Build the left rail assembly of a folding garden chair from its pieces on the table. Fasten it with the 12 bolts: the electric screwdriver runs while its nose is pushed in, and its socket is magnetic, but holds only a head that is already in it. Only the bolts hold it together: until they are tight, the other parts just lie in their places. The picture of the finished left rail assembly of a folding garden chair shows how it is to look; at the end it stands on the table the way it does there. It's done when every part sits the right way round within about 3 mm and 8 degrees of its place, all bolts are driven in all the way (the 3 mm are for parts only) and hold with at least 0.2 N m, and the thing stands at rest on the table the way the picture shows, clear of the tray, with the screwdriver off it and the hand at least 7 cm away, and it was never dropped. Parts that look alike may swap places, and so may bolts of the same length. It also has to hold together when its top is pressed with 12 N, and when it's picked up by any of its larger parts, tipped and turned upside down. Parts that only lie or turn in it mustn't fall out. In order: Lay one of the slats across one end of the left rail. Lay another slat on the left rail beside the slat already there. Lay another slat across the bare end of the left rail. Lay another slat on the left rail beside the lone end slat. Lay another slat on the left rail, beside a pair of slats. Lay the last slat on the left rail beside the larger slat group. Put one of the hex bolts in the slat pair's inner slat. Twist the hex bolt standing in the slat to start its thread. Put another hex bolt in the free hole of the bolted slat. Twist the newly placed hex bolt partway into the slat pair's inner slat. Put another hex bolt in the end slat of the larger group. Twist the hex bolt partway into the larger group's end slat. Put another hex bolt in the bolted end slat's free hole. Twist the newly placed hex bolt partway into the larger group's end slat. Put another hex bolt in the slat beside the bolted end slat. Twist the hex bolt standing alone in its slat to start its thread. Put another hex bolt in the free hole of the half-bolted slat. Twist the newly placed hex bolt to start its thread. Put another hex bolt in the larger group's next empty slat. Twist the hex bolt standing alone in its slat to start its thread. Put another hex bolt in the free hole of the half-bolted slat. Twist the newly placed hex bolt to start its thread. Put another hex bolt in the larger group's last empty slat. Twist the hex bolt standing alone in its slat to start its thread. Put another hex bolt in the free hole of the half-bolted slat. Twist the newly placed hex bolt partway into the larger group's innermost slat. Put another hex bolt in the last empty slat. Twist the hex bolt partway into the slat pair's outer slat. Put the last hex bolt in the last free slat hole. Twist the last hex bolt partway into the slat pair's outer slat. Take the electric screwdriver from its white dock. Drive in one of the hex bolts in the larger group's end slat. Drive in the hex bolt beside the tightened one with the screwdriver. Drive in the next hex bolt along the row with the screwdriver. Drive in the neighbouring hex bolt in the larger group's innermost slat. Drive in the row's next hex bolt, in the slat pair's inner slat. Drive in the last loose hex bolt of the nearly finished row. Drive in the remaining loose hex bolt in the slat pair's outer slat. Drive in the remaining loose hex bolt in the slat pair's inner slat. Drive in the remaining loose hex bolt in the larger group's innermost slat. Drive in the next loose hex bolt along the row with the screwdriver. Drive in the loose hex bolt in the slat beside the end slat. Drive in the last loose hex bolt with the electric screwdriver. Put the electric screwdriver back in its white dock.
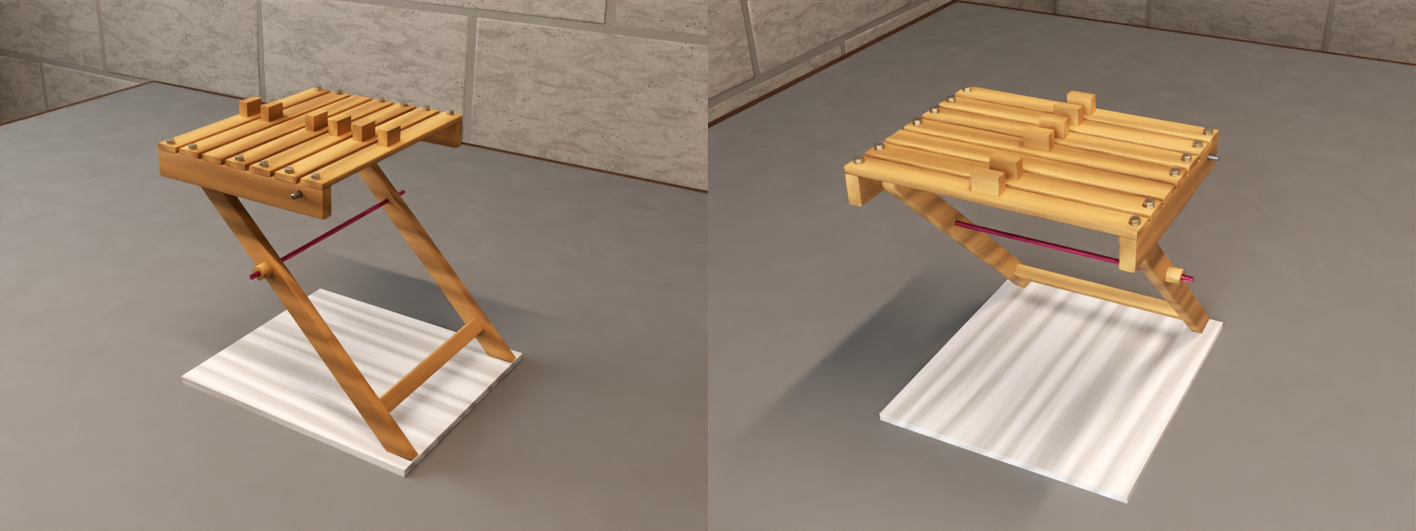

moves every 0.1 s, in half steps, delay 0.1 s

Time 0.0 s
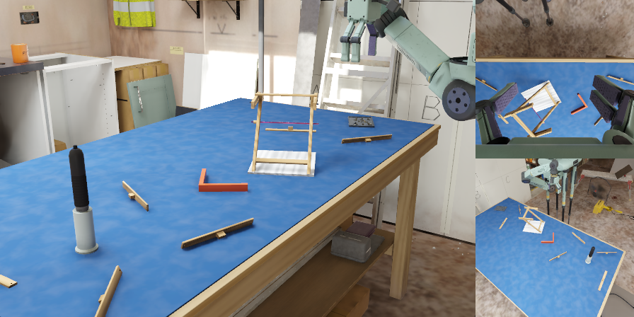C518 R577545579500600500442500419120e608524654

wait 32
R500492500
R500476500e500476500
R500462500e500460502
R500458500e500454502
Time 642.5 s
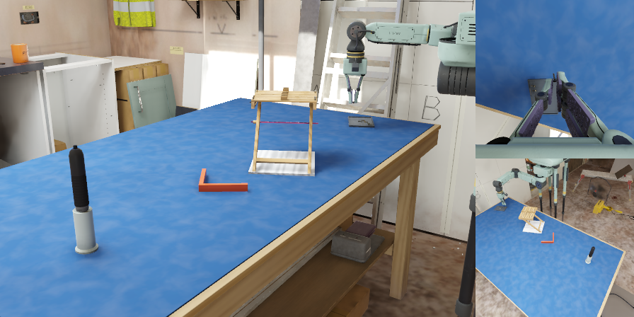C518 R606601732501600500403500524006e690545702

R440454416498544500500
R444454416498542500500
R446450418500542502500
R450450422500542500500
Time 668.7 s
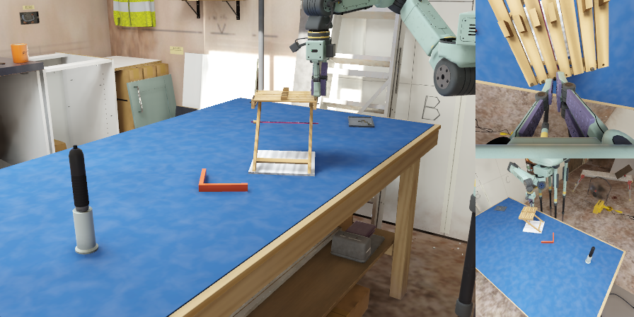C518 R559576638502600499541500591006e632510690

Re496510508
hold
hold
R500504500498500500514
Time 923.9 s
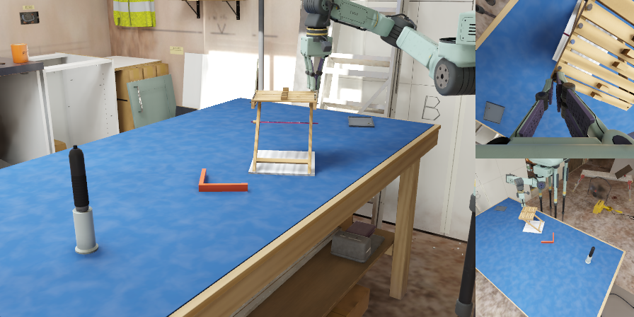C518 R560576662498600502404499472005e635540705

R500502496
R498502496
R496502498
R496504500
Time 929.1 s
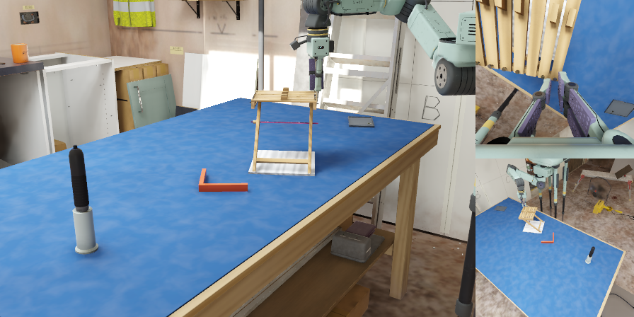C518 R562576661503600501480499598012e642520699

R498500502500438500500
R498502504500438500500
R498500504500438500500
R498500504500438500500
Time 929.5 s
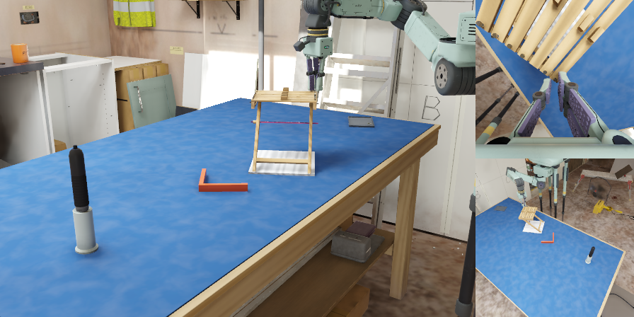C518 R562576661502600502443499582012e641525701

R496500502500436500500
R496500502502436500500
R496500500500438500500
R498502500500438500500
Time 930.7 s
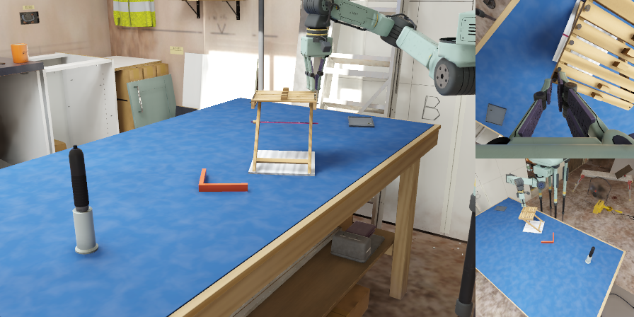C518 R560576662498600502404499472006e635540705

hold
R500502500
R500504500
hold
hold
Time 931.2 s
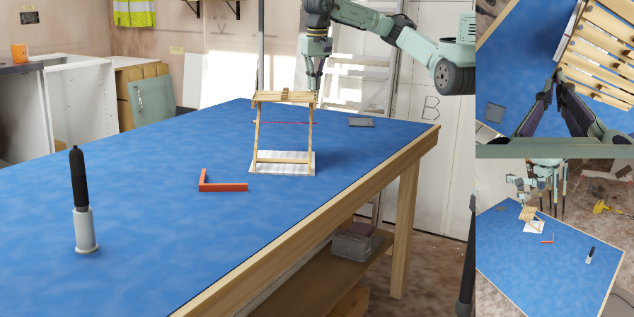C518 R560576662498600502404499472005e635540705

hold
R500506500498526500500
R502504500498560500500
R504504500500584500500
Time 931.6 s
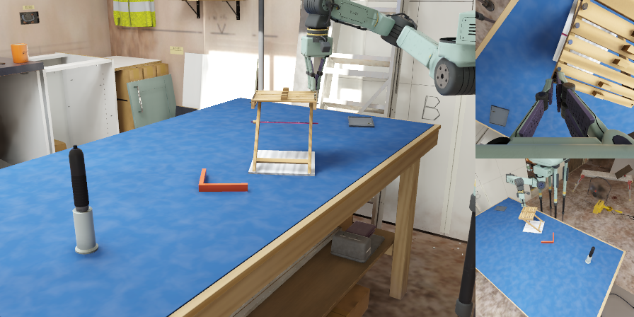C518 R560576662499600502401499484005e636539705

R504504498500590500500
R504504498500592500500
R504504498500590498500
R502504496500588498500
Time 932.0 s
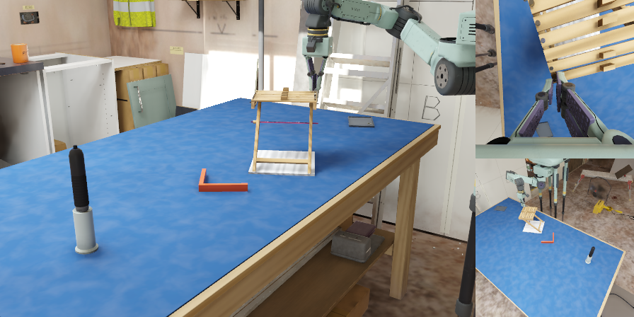C518 R561576662501600503415499553005e639531703

R502504496500592500500
R502504496500592500500
R502504496500590500500
R500506496500590500500
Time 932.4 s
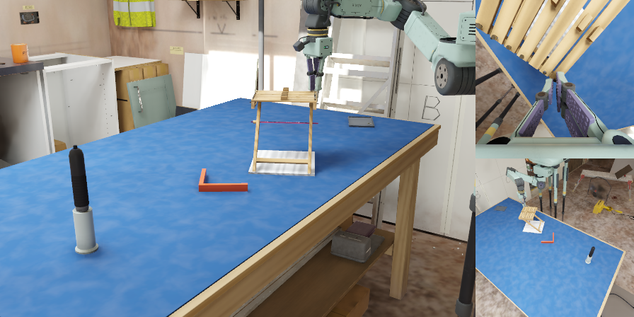C518 R562576661502600502465499594005e641523700

R500504494500590500500
R498504494500590500500
R498506496500590500500
R498506496500564500500
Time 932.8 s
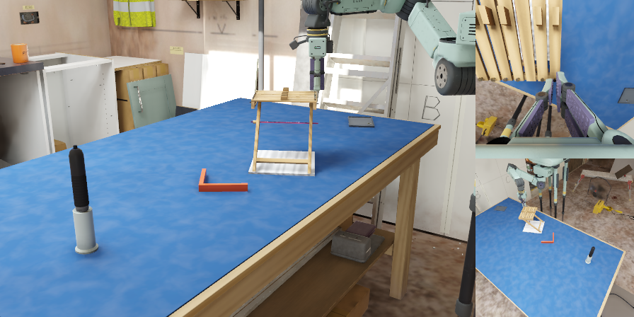C518 R562576660503600500528499596005e643515696

R498506498500530500500
hold
hold
hold
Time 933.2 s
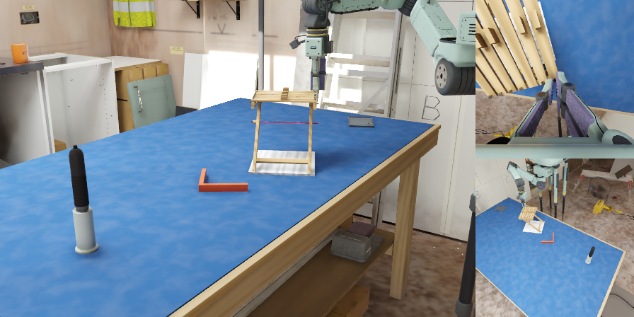C518 R562576660503600500540498591005e643513695

Re502496498
hold
hold
R500506500500500500514
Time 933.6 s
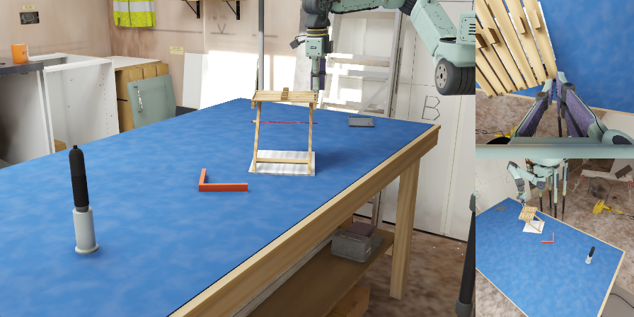C518 R562576660503600500540498591005e643512694

R500504500498500500506
hold
R498504500500500500500
R500500500500492500500
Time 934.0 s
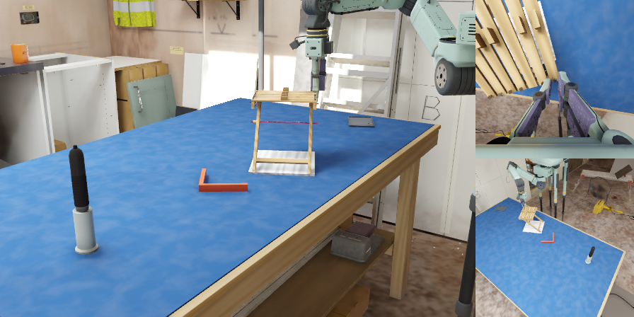C518 R562576660503600499540499591012e643513694

R500498500500480500500
R500498502500462500500
R500498502500444500500
R502500504500432500500
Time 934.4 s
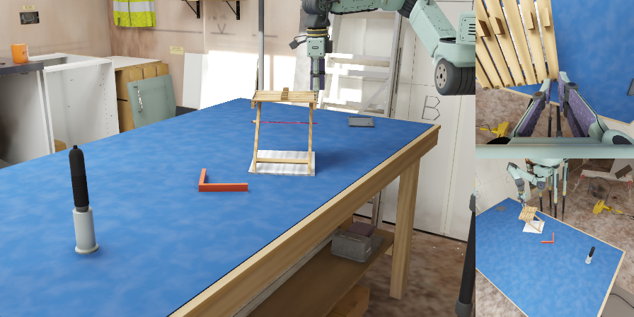C518 R562576660503600500521499598012e643514695

R500502504500430500500
R500502504500430500500
R500500502500428500500
R498500502500430500500
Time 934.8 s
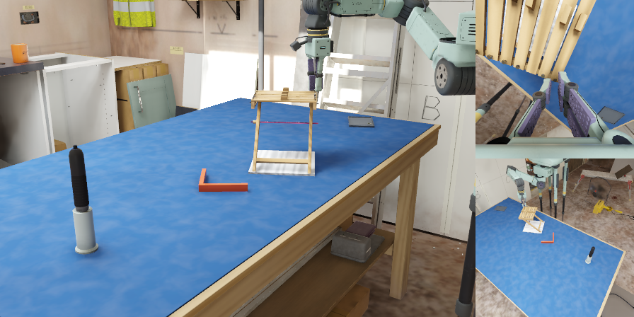C518 R562576661502600501470499595012e641521699

R498500504500430500500
R498500504500430500500
R498500502500430500500
R496500502500428500500
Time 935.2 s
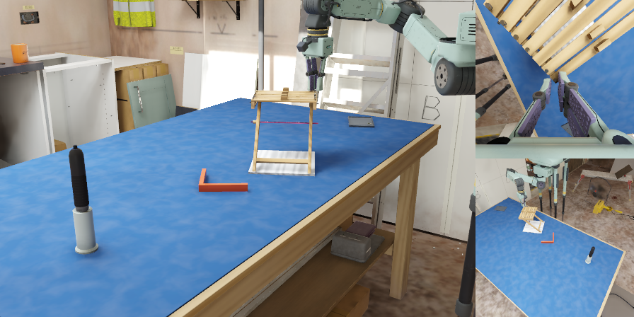C518 R562576661501600502427499569012e640528702

R496500502500428500500
R498502502502430500500
R498502500502430500500
R496500500500428500500
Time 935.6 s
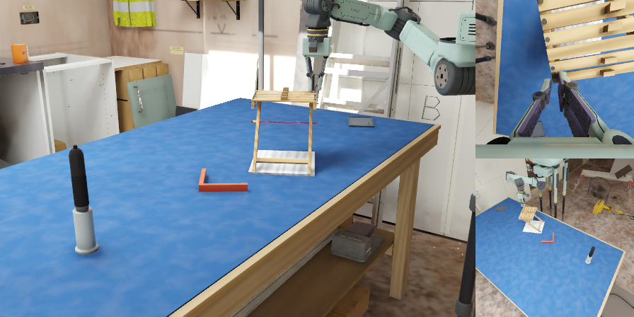C518 R561576662500600503403499523012e638534704

R496500500500428498500
R496500502500442500500
R498500500500460500500
R500500500500480500488
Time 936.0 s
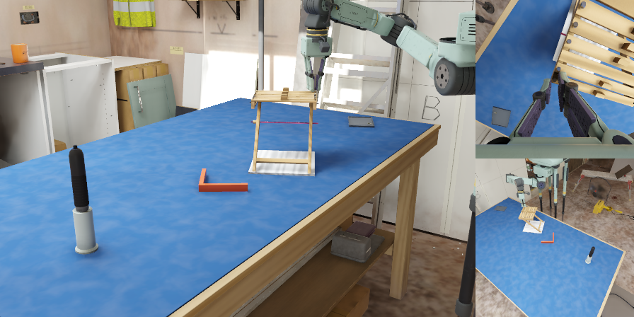C518 R560576662499600502403499475012e635540705

hold
hold
hold
R500502500
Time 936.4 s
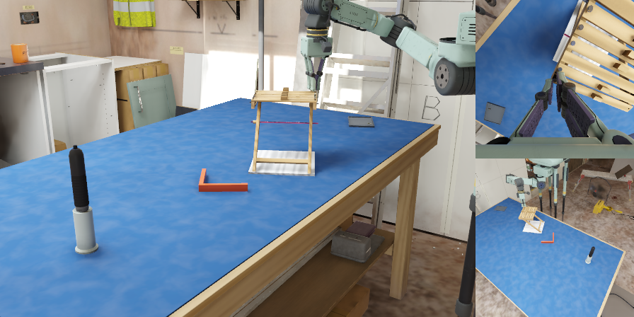C518 R560576662499600502404499472006e635540705

hold
R500504500
hold
hold
hold
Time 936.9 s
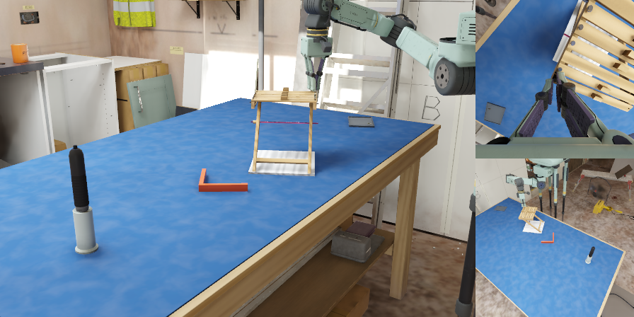C518 R560576662499600502404499472005e635540705

R500504500500518500500
R502504500500554500500
R504504500500580500500
R504504500500586500500
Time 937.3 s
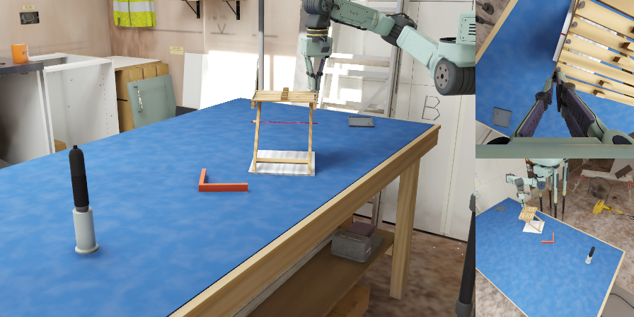C518 R560576662499600502401499489005e636538705

R504504498500590498500
R504504498500590498500
R504504498500590500500
R504504496500590500500
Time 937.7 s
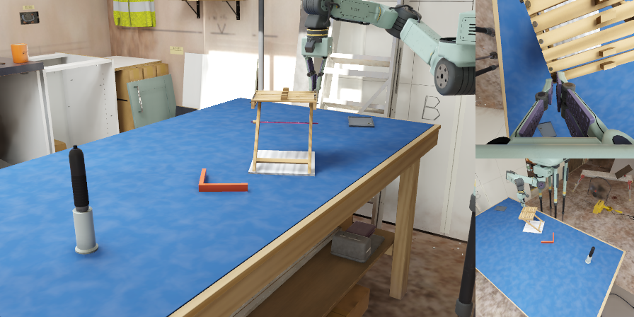C518 R561576662501600502418500557005e639530703

R502504496500592500500
R502504496500590500500
R502504496500588500500
R500504496500592500500
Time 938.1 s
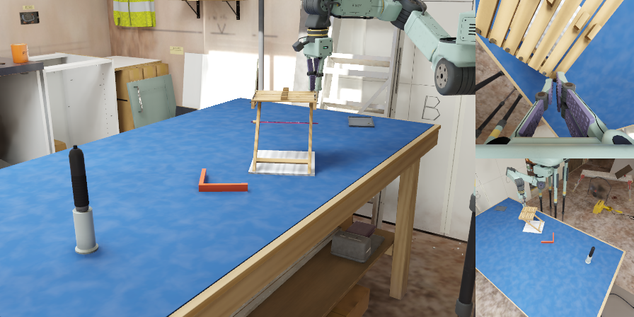C518 R562576661502600502469499595005e641522700

R500504496500590498500
R498504496500588498500
R498502496500572500500
R500500498500538500500
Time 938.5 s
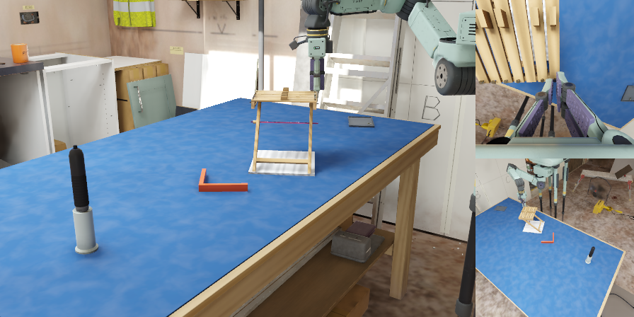C518 R562576660503600500531499595005e643514695

R500498500
hold
hold
R500498500
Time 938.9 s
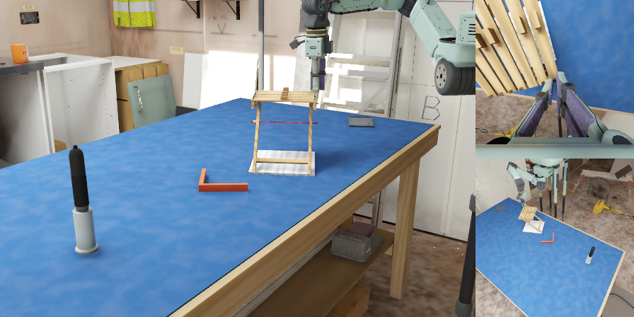C518 R562576660503600499540499592005e643513695

hold
Re504490494
hold
hold
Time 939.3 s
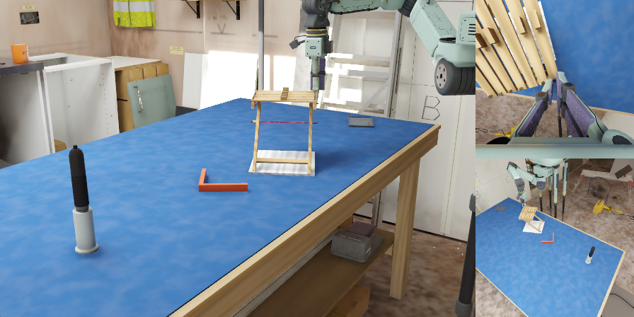C518 R562576660503600499540499592005e643512694

Re500506504
Re498514510
R500500500e496520512
R500500500500500500514e496520512
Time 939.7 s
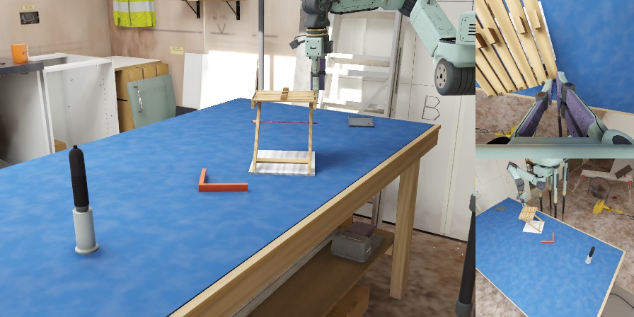C518 R562576660503600499540499592005e643514695

R500500500500500500506
hold
hold
hold
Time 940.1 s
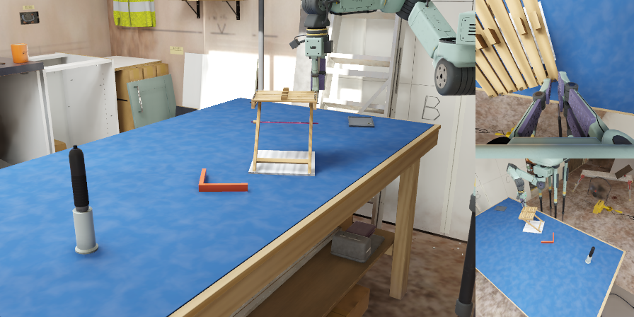C518 R562576660503600500540499592012e642516697

hold
hold
hold
hold
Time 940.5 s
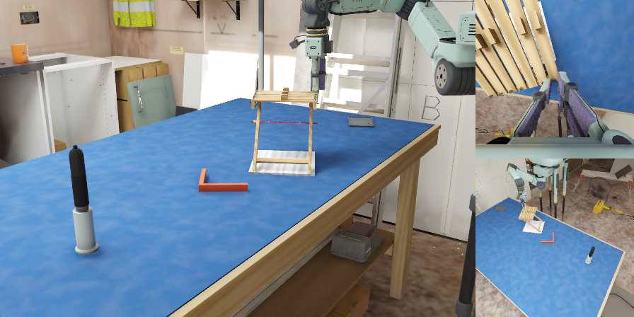C518 R562576660503600500540499592012e642516697

hold
hold
hold
hold
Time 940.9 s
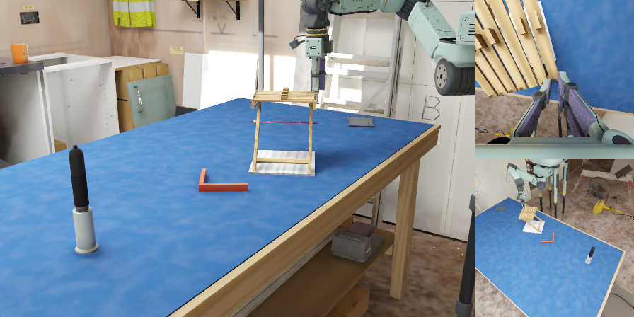C518 R562576660503600500540499592012e642516697

hold
hold
hold
hold
R500496500e498508506
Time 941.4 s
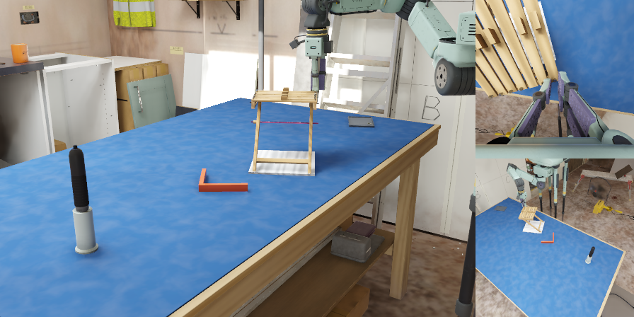C518 R562576660503600500540499592012e642516697

R500490500e498514510
R504484504e500516510
R508478508500498500503e506518510
R518478522e516528518
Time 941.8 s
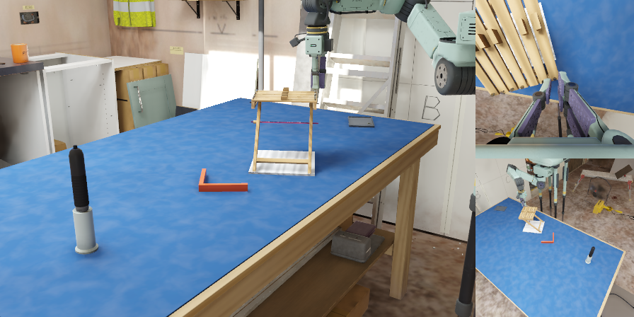C518 R562573660503600500540499592012e643519699

R530484536500496500500e528540524
R542496558500492500496
R552506572500490500500
R558518578500490500500
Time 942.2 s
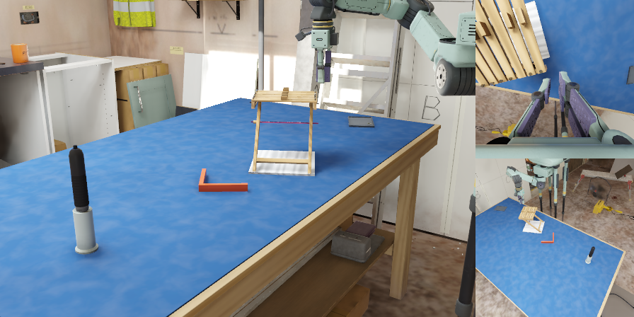C518 R569571670502600499536500593012e653527703

R556528576500490500500e578524510
R554540574500490500500
R554546574500490500500
R552550572500490500500
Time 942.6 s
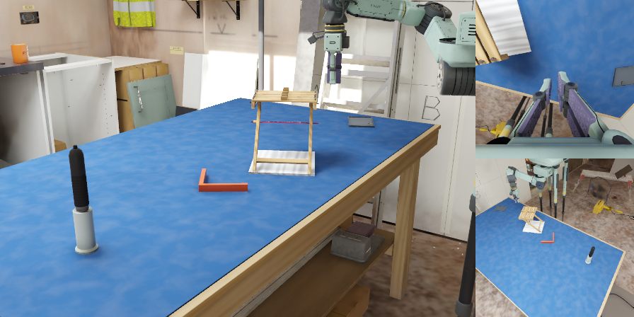C518 R580576683502600499530500595012e665532705

R550550572502490500500
R552548572502492500500
R556548574500492500500
R556550576500490500500
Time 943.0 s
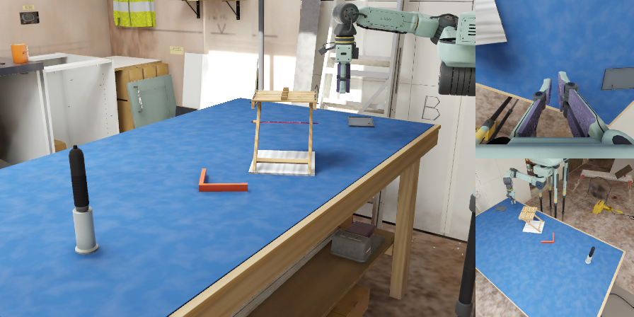C518 R591587699501600499523500597012e679541705

R554552574502490500500
R554550572502490500500
R556548570502492500500
R558550572500492500500
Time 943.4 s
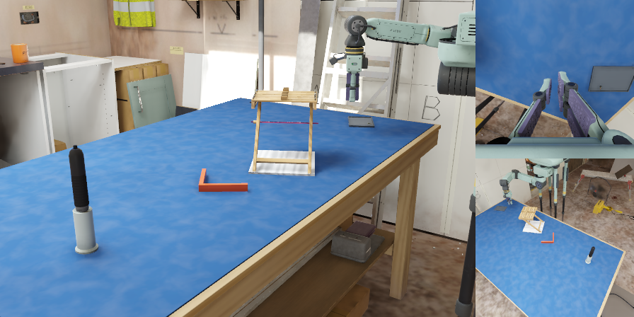C518 R604599716501600499515501599012e693552702

R554550568500490500500
R554552570502490500500
R552550570502490500500
R550546574502490502500
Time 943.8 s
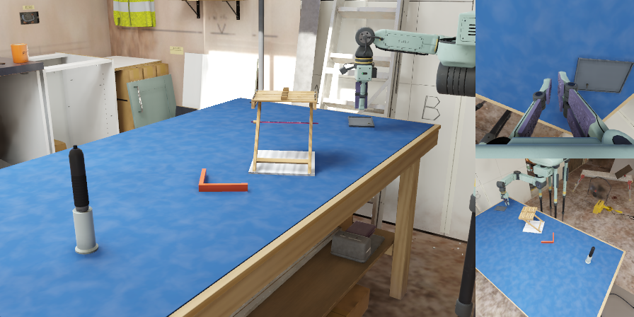C518 R616610731501600499508501600012e700558699

R550546578502492502500
R546544570502492500500
R538538556502494500500
R528526538502496500500
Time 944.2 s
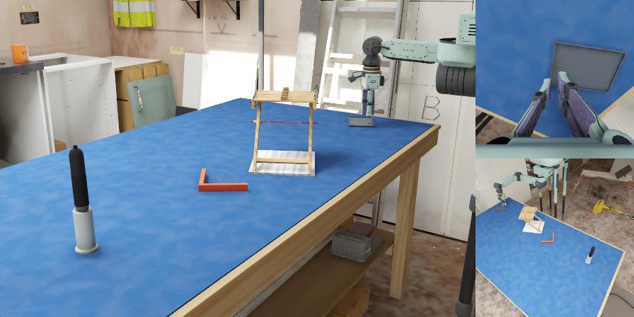C518 R626619746500600499502501600012e703563698

R518516524502496500500
R506508510
R502504502500500500500
R500500500
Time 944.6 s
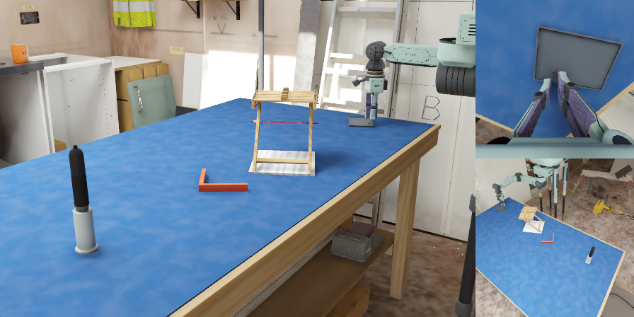C518 R630623750500600500500500600012e703564698

hold
hold
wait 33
R498500500
R490504500
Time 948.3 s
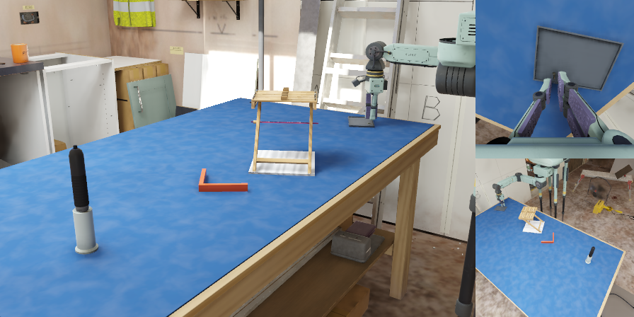C518 R630622750500600500500500600012e703564698

R482508498
R480512498
R482514498502500498500
R488514500
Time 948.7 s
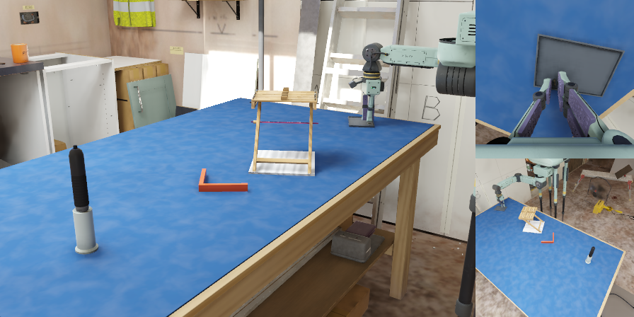C518 R626625750500600500500500600012e700565699

R496514500500500500500
R500512500
R500508500
hold
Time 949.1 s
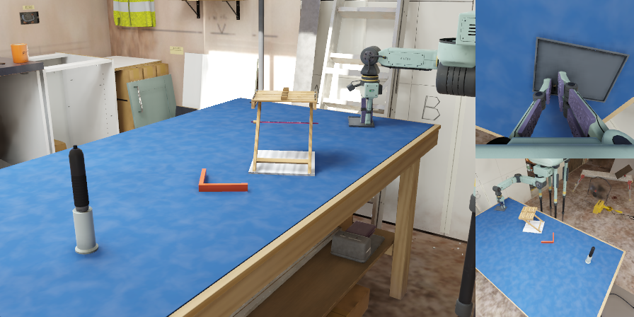C518 R625627750500600500500500600012e700566700

R500502500
R500502500
R500502500500500500489
hold
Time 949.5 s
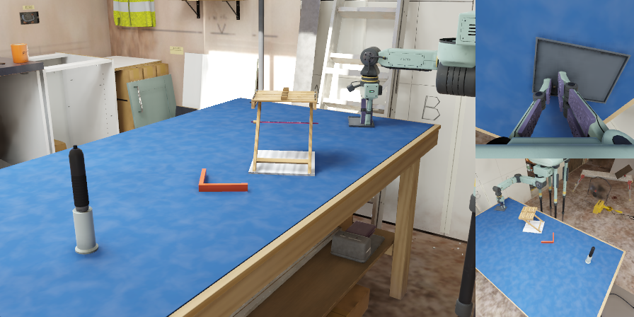C518 R625627750500600500500500600012e700566700

hold
hold
R500502500
hold
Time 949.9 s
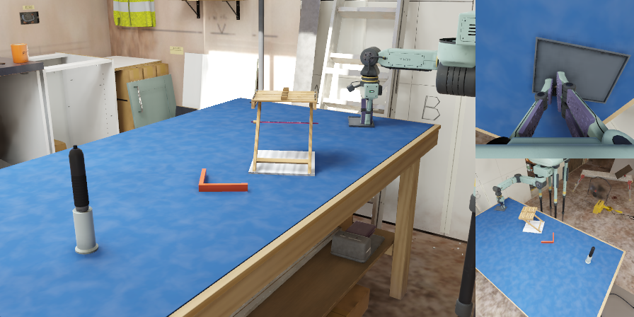C518 R625628750500600500500500600007e700566700

R500504500
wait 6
Re498454500
hold
hold
